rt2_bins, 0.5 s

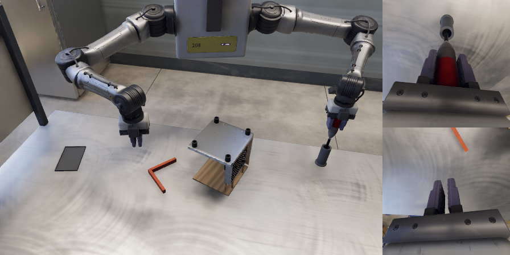R 500 -299 259, 0 0 -100, -1 100 0, 10. L 406 452 214, 0 0 -100, 22 97 0, 34. Base. Camera 1281 -154 960, -77 4 -64, 6 100 -1

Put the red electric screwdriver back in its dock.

0 128 128 128 128 128 128 228 127 128 88 128 128 128 255 128 128 128
